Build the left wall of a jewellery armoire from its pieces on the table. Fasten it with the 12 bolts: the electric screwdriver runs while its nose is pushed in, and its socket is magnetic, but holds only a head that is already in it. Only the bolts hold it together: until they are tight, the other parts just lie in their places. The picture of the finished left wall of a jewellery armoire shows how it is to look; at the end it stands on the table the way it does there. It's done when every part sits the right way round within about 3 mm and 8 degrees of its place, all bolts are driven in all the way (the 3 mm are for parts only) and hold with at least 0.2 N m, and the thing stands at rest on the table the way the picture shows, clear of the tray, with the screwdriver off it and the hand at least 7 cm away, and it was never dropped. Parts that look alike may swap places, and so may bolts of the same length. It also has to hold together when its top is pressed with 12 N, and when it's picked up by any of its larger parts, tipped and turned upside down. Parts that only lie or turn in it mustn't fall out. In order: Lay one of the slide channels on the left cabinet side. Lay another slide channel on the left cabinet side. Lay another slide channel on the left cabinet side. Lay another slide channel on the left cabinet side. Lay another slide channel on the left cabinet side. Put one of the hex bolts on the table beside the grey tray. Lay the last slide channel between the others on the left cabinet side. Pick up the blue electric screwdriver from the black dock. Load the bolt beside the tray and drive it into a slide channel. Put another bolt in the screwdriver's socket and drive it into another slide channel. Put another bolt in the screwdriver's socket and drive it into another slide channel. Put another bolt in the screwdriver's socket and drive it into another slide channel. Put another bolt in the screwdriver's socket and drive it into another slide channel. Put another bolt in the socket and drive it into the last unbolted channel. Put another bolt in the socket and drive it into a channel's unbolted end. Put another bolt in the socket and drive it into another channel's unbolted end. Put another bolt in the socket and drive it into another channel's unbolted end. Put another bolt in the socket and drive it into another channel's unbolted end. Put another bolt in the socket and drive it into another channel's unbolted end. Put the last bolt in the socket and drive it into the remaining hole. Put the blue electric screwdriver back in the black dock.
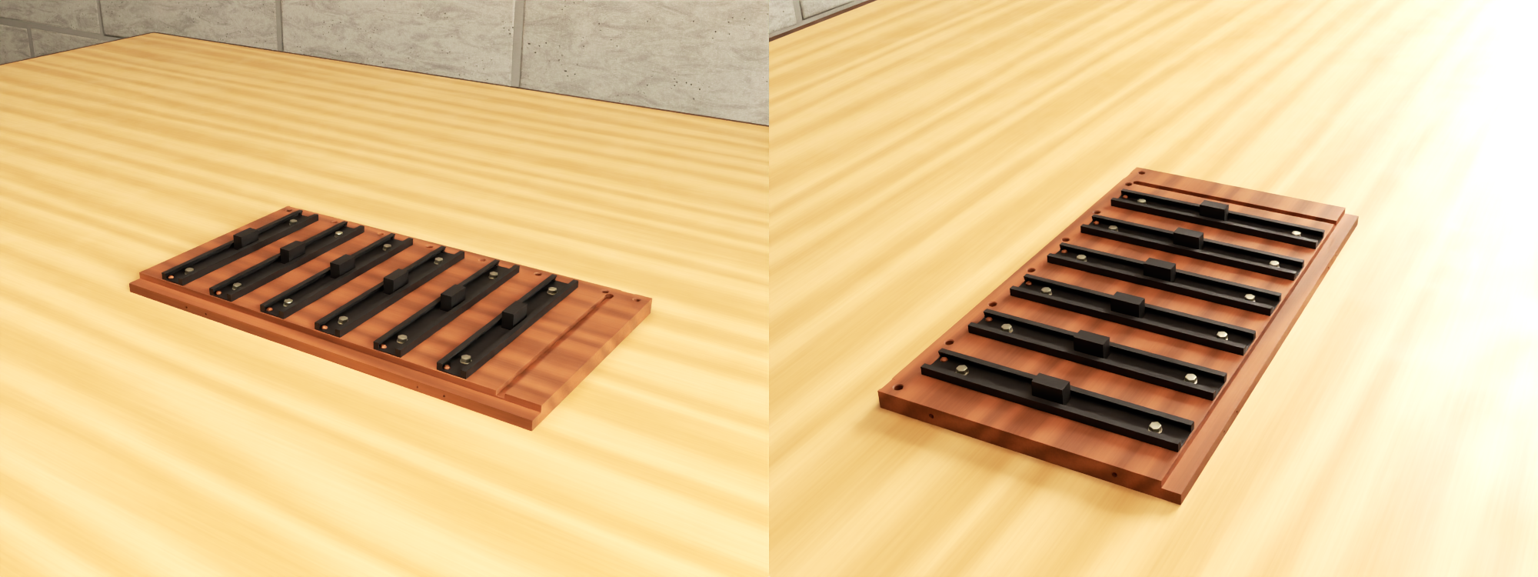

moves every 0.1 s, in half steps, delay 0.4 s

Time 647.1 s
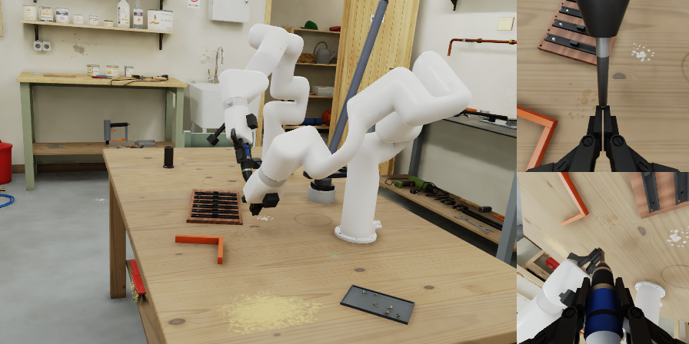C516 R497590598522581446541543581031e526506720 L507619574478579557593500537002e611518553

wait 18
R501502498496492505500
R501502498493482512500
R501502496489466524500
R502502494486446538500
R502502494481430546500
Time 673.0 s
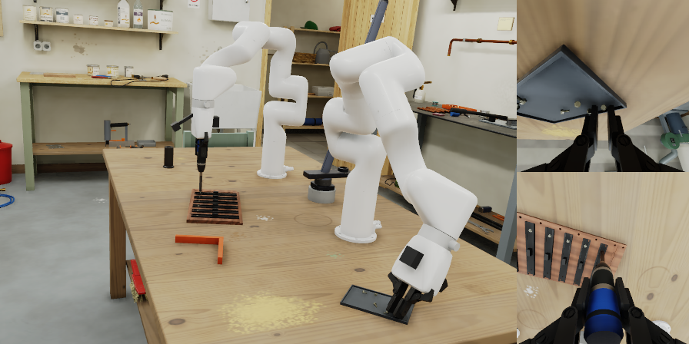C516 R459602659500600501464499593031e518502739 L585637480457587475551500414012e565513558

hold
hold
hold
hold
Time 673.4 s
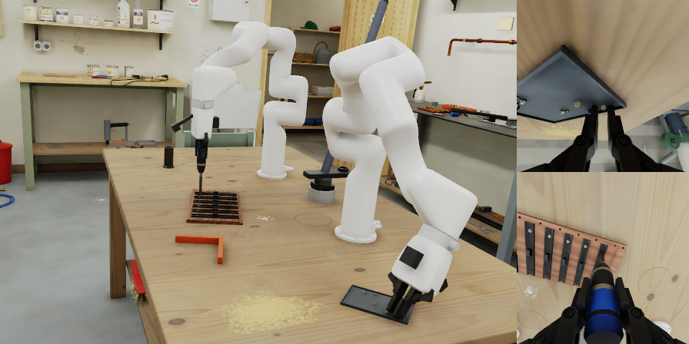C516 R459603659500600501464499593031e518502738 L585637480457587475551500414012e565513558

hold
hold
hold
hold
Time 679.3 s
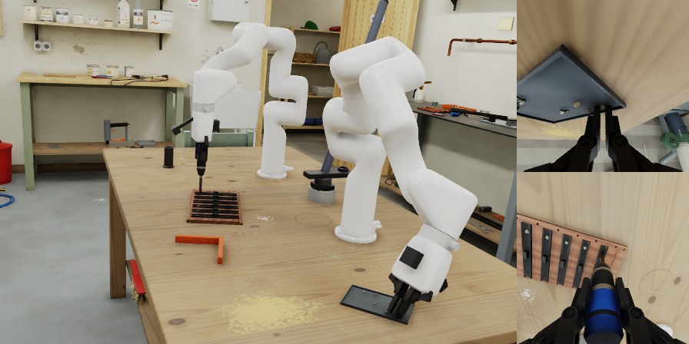C516 R459605659499600501464499593031e518502737 L585637480457587475551500414006e565513558

hold
hold
hold
hold
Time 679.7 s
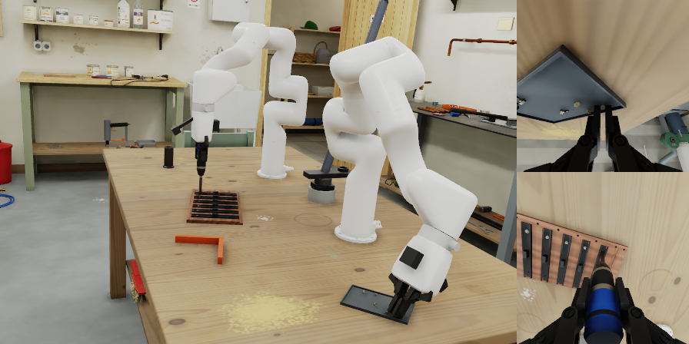C516 R459605659499600500464499593031e518502737 L585637480457587475551500414006e565513558

hold
hold
hold
hold
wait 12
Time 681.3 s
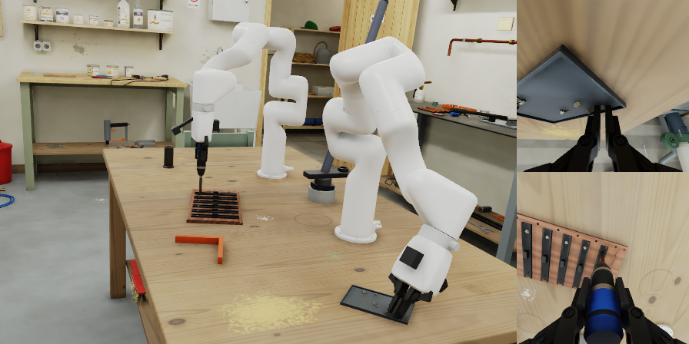C516 R459605659499600500464500593031e518502737 L585637480457587475551500414006e565513558

hold
R502514505 L499502502
R501508503502496501500 L499492502
R498500499502490501500 L496478505501504498500
R496494499 L486468516500516494500
R496492499500496500500 L468472535501532492500
R497488501 L450484554502550488500
R497480501 L440494565505566487500
L434498570506580489500
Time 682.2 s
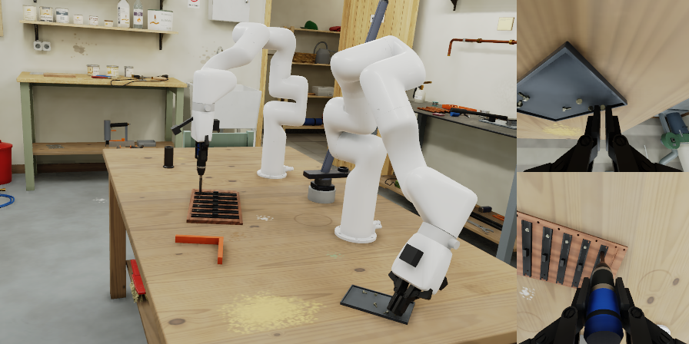C516 R459605659499600501462499592031e518502737 L585636480457587475550500414006e566512559

R501494498 L438500569506584496500
L437500568506584502500
L436500570506582507500
L437502566507572509500
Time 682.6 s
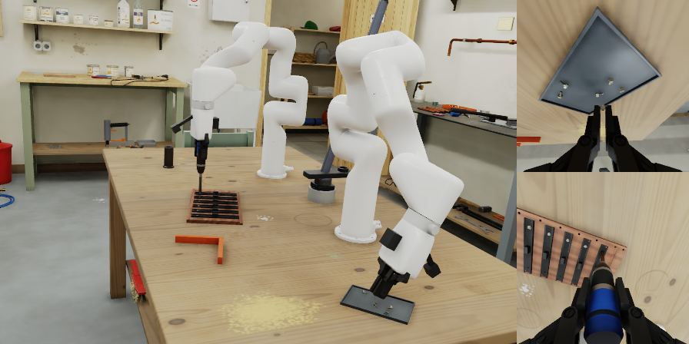C516 R459603659500600501459499591031e518502738 L577631489458590488524498403006e570507569

L444506558507560511500
L459518542505544510500
L484528520504524508500
L493528508
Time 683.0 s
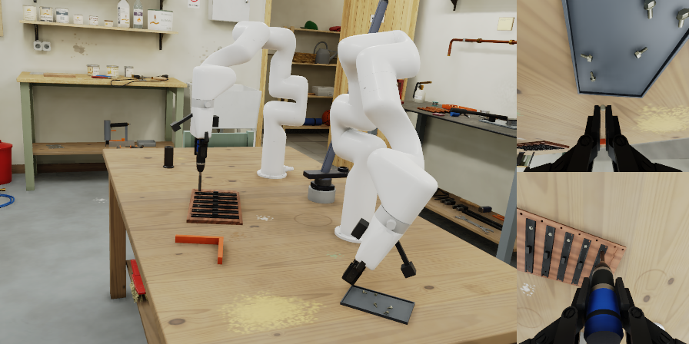C516 R458602659499600501459499591031e518502738 L562631505462590519458501409006e571505572

L497518503
L501510498500500500500
L501508498
hold
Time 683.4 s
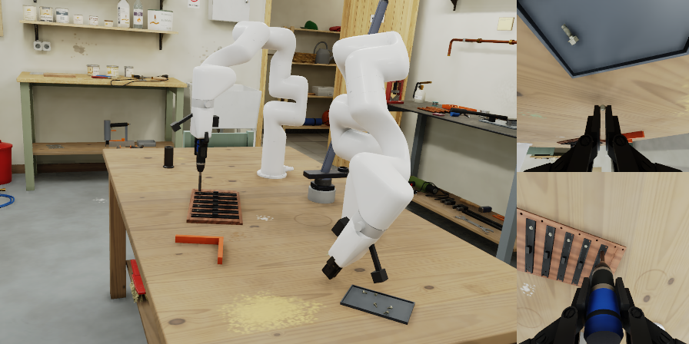C516 R458602659499600501459499591031e518502738 L554634514465587533432500427006e566507570

hold
hold
hold
hold
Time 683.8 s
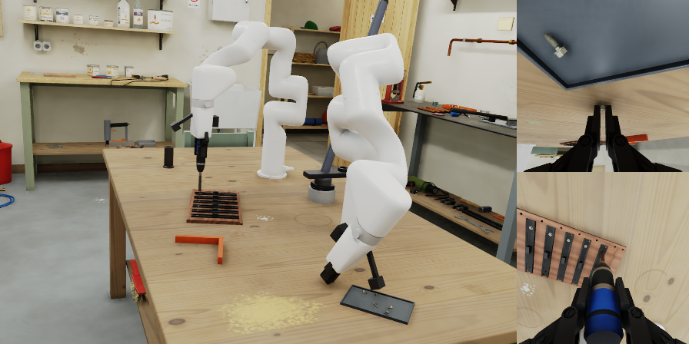C516 R458602659499600501459499591031e518502738 L553637515465587535430500429006e563509568

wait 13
L499502502500500500505
hold
hold
hold
hold
L499498502
L499494502
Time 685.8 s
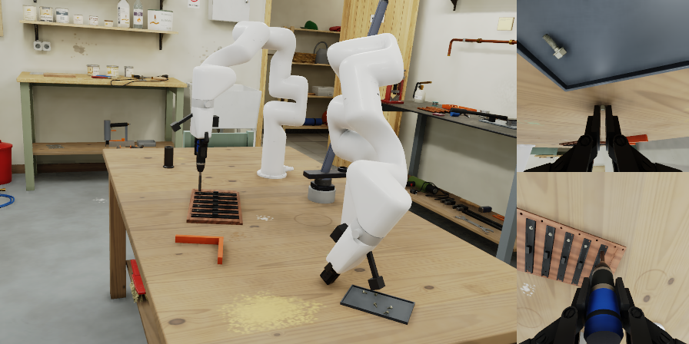C516 R458602659499600501459499591031e518502738 L553637515465587535430500429008e564509568

L497492501493498491500
L495494502483494477500
L492498505473490464500
L494500504466486460500
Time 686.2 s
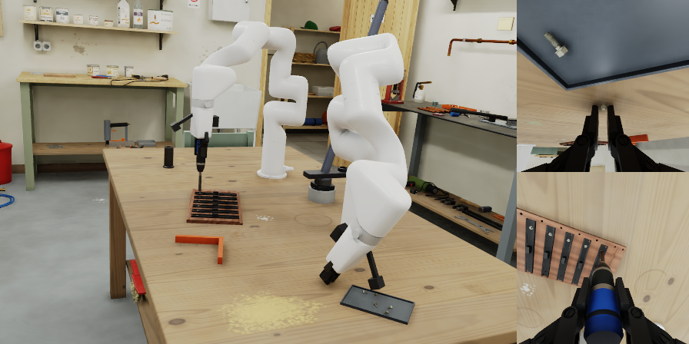C516 R458602659499600501459499591031e518502738 L554637515465587535430500429011e564509568

L490502503467488462500
L489504502472490471500
L489504502479494482500
hold
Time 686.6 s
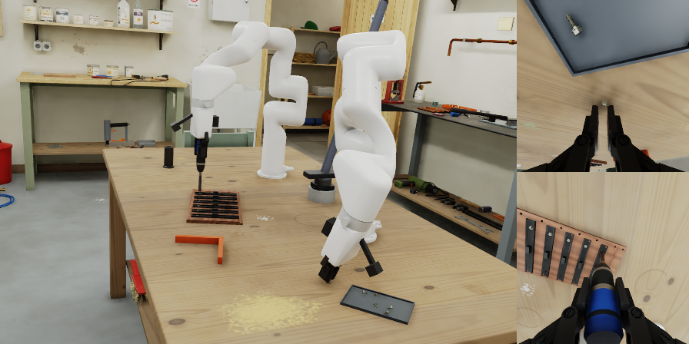C516 R459602659499600501459499591031e518502738 L553636516480596520434502425011e570504576

hold
hold
hold
hold
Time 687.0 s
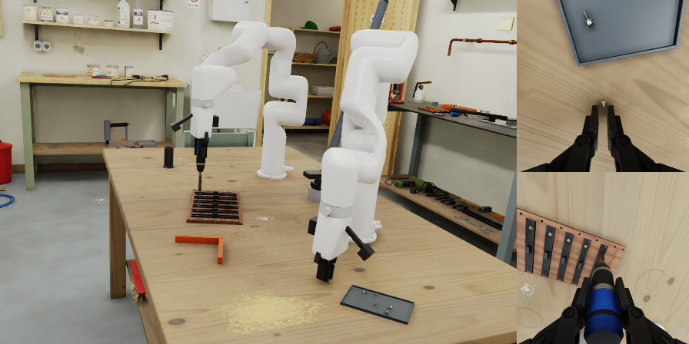C516 R458602659499600501459499591031e518502738 L551637516497600502439500421011e579502581

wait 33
L499502502
L497508501
L500510500
L501508498
L501504498
L499504502
hold
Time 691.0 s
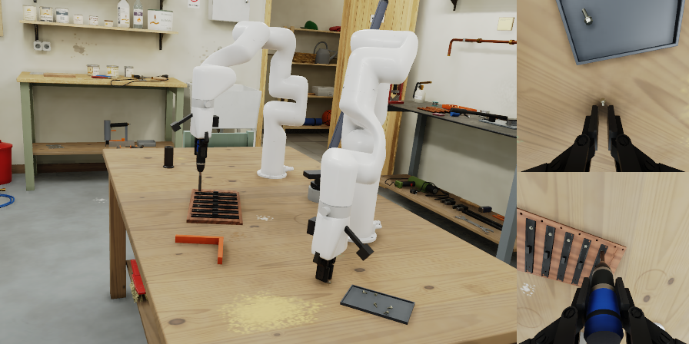C516 R458602659499600501459499591031e518502738 L551638516497600502439500421011e578502581

hold
hold
hold
hold
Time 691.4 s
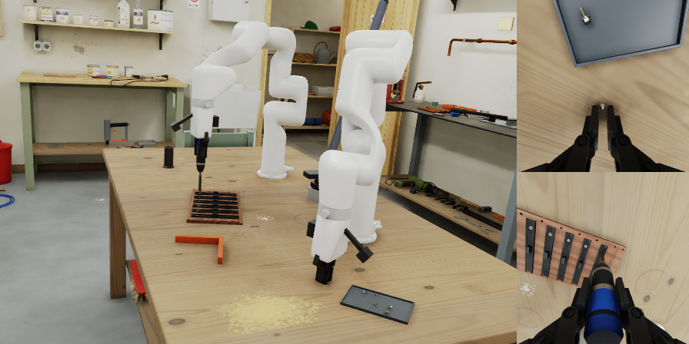C516 R458602659499600501459499591031e518502738 L551639516497600502439500421011e576502581

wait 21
L499504502500500500494
L499504502500500500494
L499504502500500500494
hold
L501502503500500500495
hold
hold
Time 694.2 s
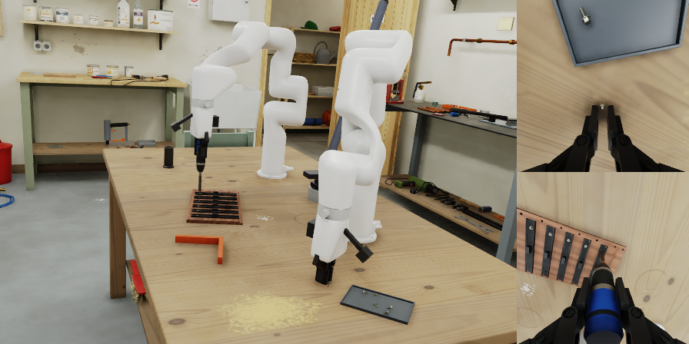C516 R458602659499600501459499591031e518502738 L551639516498600502439500421011e575502581

hold
hold
hold
hold
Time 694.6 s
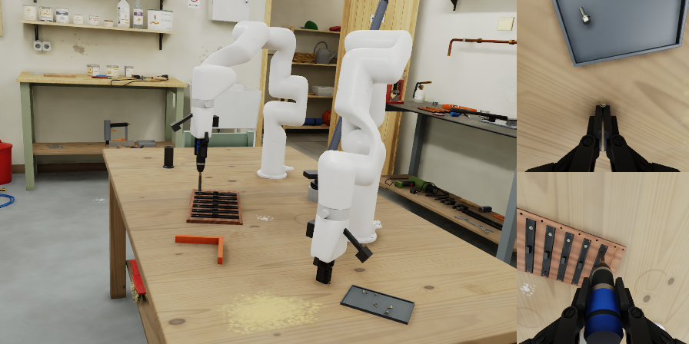C516 R458602659499600501459499591031e518502738 L551639516498600501439500420002e575503581

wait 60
R500496500 L499498502
R501486498 L499484502502502501500
R501476496 L497466503503512503500
R506470489498502499500 L491448507505534504500e607498510
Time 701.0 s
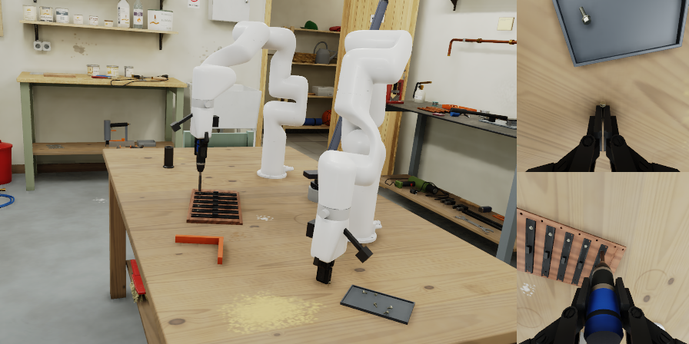C516 R458602659499600501459499591031e518502738 L551639516498600502439500420002e575503581

R512472485498504499500 L484446520507558505500
R517470476496504499500 L475454533507576509500
R520472469494506498500 L468470546510584512500
R528476457491512495500 L465480549510586514500
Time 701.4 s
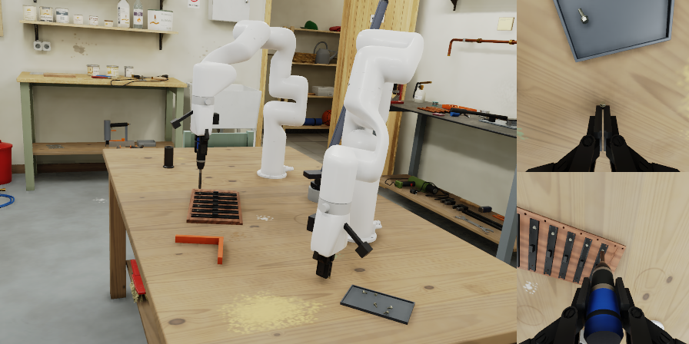C516 R459599659499600501459499591031e519502739 L550634517497600503434500425002e583502582

R536480449489516494500 L463486548509586516500e543514482
R537484445486520493500 L466494545508584518500
R540484444484522492500 L465496543507586522500
R537482445483524489500 L467494543506584524500
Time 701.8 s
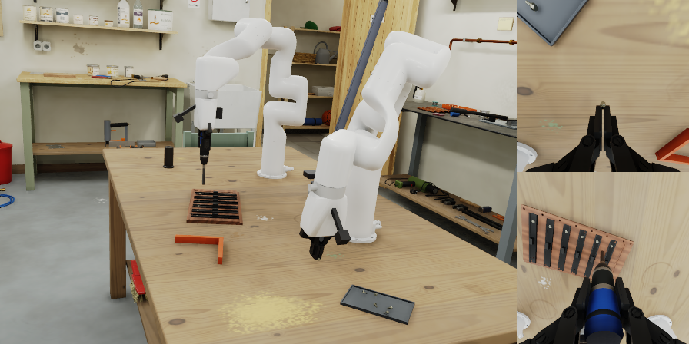C516 R462594654500600498462502593031e519501740 L546626523494599510407498463002e602503583

R538482444481526487500 L468494541506584525500e542526462
R537484445481526487500 L470496540504584529500
R539486446481526487500 L470496540504582529500
R537486445480526484500 L470496542503582533500
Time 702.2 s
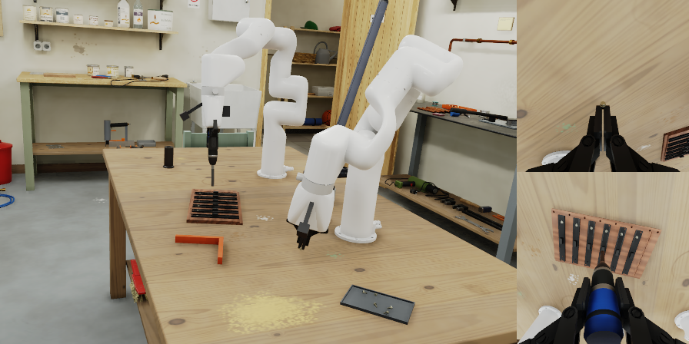C516 R469590643504599488476512596031e520502739 L538624533491597520404486525002e610506579

R537486445483526483500 L470494540502580535500e537542452
R535484445483526483500 L470494540501578537500
R537484445483524483500 L468494540500576536500
R536484447485522484500 L465494543498578540500e526554446
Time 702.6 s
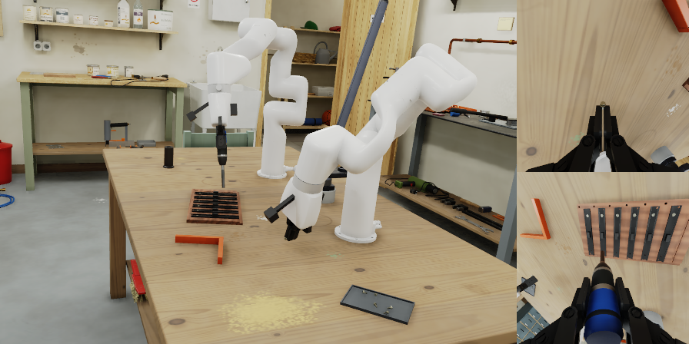C516 R478587631510596474497527596031e520502738 L532623542487594531442468575002e618512571

R536484447485520484500 L465492543497576542500
R535488447487518484500 L464494544499574544500
R533494450490516486500 L463494548498574546500
R527502457491510488500 L462494552496570545500
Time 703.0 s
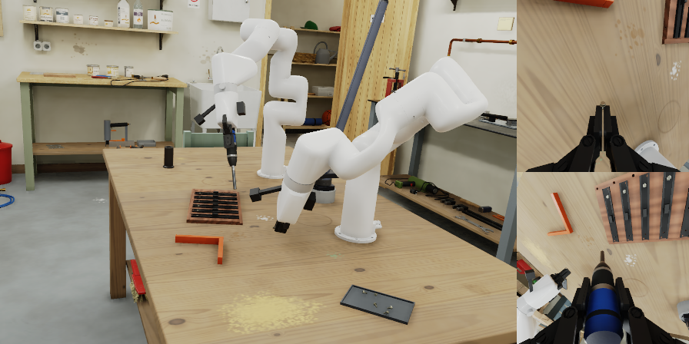C516 R486584617516589458521538590031e521502735 L524622552483590541511460591002e625521560

R521510467494506493500 L461494554496564545500
R513516475495506496500 L462494552497556542500e488556451
R511510481497504497500 L467494543497542531500
R507510488 L472496535498524518500
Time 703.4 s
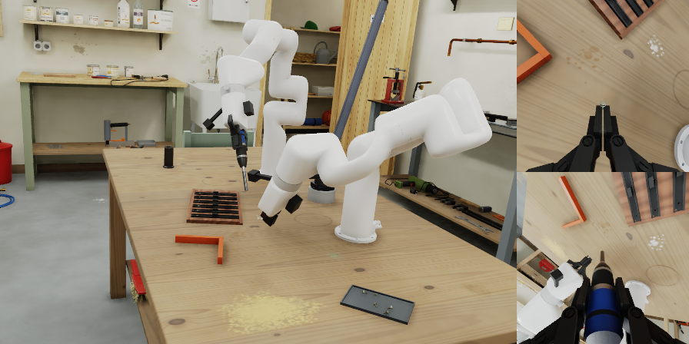C516 R494582606520584449536542583031e522503731 L517621562480584550568475569002e628534548

R507510494 L483498524499510508500
R501504496 L491498512
hold
hold
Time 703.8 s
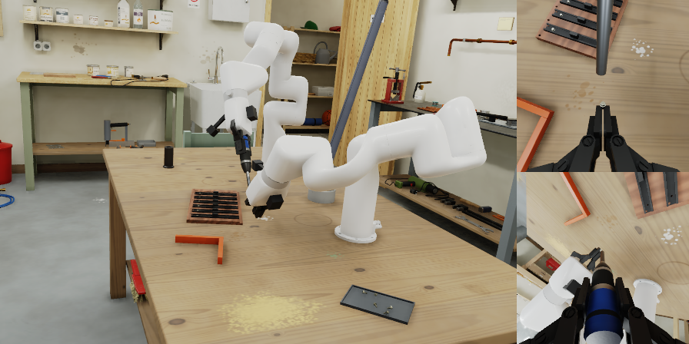C516 R496584601520582446540543581031e522504726 L510620571478580556592497540002e626545539

hold
hold
hold
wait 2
R500498500498500499500
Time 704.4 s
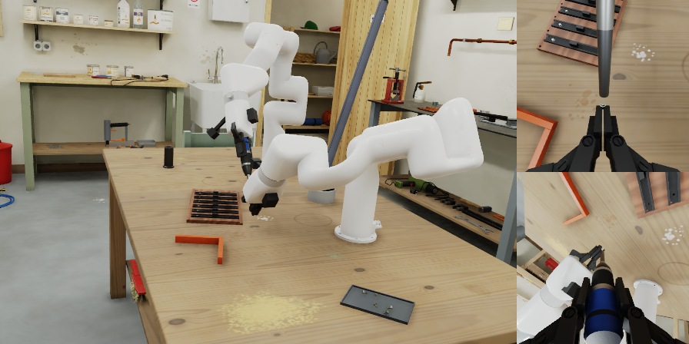C516 R497586601521582446540543581031e522504725 L507619574478579557593500536002e624545537

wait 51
R500500500
R501508496
R503518492
R503518492
R500506494
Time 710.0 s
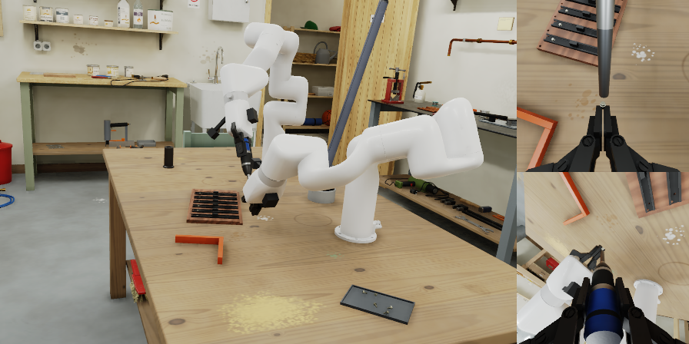C516 R497586600521581446541543581031e522504725 L507619574478579557593500536002e624545537

R497502497
R501504498
R501502498
R501500498
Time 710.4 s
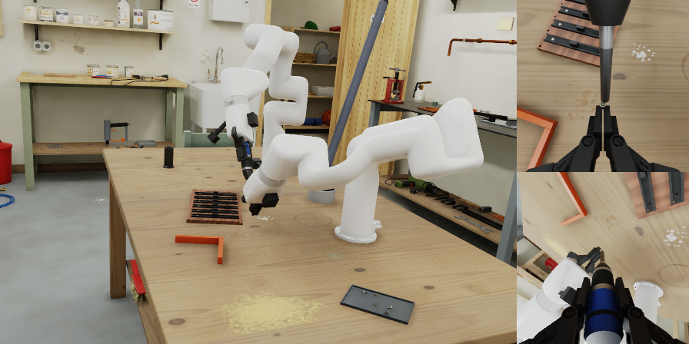C516 R498589599521581446540543581031e522505723 L507619574478579557593500536002e624545537

hold
R503500499 L500498500
hold
hold
